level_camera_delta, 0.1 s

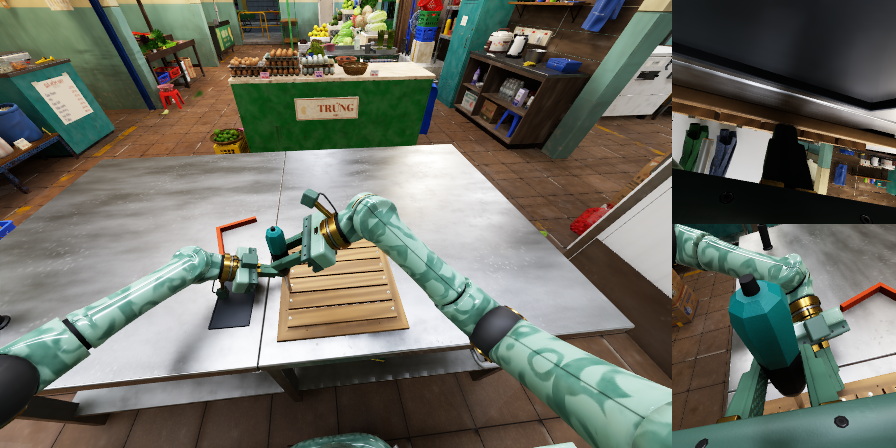R -117 379 281, -86 50 -5, -6 0 100, 32. L -149 531 343, 84 49 23, -27 0 96, 0. Base. Head -6 45. Camera 561, 0 71 71, 100 0 0

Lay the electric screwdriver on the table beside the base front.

R504501460500499500490 L500503499500500501501 B500500500
